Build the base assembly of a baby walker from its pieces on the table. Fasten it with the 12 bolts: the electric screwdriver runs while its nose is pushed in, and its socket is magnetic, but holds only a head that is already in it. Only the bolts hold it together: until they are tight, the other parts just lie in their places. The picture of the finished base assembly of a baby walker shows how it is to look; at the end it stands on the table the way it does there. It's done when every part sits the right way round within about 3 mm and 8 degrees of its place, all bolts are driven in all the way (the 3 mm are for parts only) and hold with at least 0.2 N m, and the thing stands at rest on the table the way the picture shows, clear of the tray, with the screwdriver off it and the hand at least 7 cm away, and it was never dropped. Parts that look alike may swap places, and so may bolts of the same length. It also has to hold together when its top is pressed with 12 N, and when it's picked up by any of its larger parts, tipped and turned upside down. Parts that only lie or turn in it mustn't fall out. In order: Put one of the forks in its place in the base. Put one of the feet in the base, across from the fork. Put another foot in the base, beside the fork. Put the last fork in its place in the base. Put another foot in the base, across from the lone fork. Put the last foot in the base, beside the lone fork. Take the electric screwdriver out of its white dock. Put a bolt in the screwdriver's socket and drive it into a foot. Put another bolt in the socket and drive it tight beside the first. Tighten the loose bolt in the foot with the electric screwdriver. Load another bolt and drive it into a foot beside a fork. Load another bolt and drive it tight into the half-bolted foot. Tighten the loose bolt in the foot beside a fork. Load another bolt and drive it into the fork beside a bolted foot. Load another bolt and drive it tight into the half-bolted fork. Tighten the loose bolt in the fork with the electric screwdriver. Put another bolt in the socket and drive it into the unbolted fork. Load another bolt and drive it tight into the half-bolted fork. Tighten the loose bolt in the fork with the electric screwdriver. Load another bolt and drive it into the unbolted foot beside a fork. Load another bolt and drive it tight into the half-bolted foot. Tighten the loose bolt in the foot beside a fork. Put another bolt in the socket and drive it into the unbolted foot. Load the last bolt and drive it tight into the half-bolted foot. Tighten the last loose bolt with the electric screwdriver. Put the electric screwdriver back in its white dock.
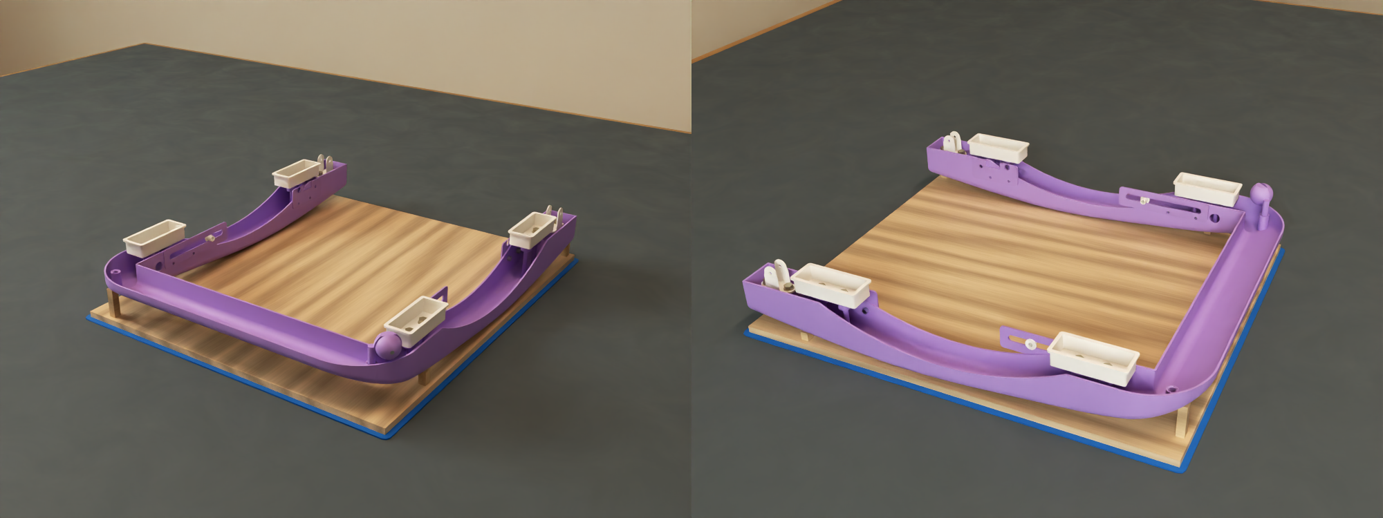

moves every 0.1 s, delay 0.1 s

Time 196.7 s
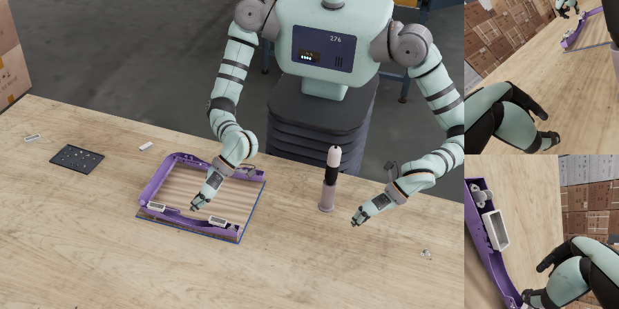C540 R477758509444581519467500406018t513518604i513560605m505536562e492740593 L586766501475596516583513554011t512477605i513444605m506463562e668736557

L489498507495517499500
L490498506495517499500e489500490
L491498506495517500500
L492498506495517500500
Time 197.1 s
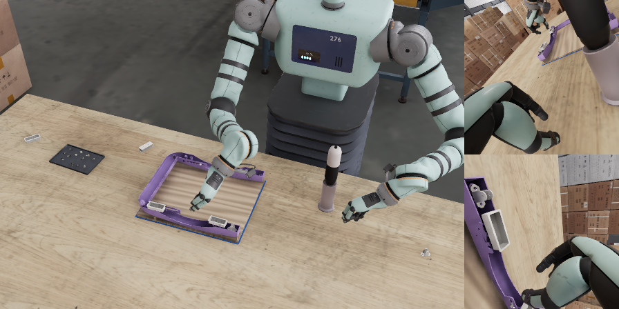C540 R477758509444581519467500406018t513518604i513560605m505536562e492740593 L581766503481597514595514528011t512477605i513444605m506463562e664735552

L492498506495517499500
L492498506495517499500
L494498506495517499500
L496498505496518500500
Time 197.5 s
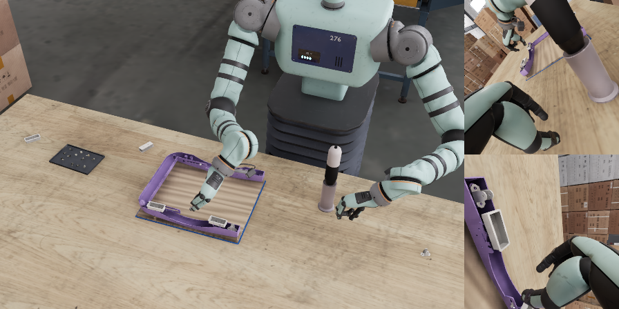C540 R477758509444581519467500406018t513518604i513560605m505536562e492740593 L578766506485598511599515502011t512477605i513444605m506463562e661734548

L499498503496518500500
L501499502496518499500
L503498501496517499500
L504498501496517499500
